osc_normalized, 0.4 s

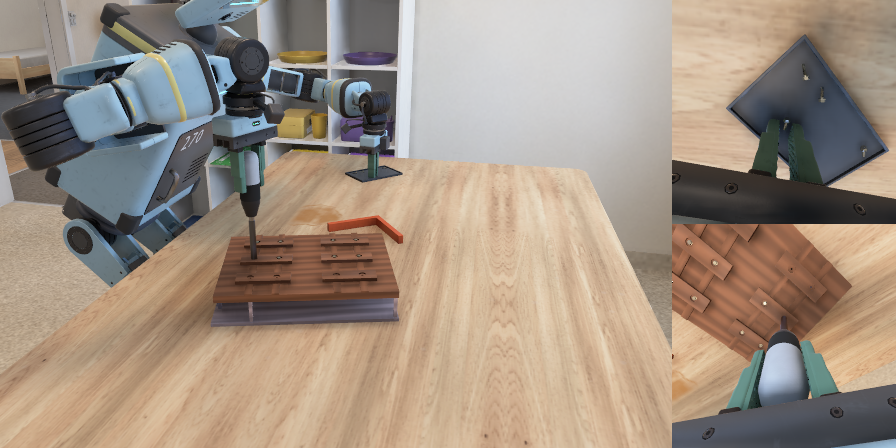R 386 -360 974, 0 -1 -100, -34 -94 1, 36. L 463 378 775, 0 0 -100, 15 99 0, 12. Base. Camera 779 -1251 1286, -24 89 -38, 97 25 -1

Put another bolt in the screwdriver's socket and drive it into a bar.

[0.002, 0.000, -0.001, 0.000, 0.000, 0.000, 0.99, 0.000, 0.000, 0.000, 0.000, 0.000, 0.000, 1.00, 0.000, 0.000, 0.000]
